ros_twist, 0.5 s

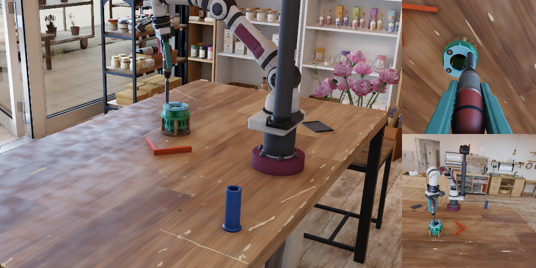R 488 -92 255, -11 -12 -99, 75 -66 0, 32. Camera -580 1514 665, 47 -82 -33, -86 -51 3

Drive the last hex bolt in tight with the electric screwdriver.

twist: {linear: {x: 0.000, y: -0.002, z: -0.020}, angular: {x: 0.00, y: 0.00, z: 0.00}}
gripper: {position: 0.000}
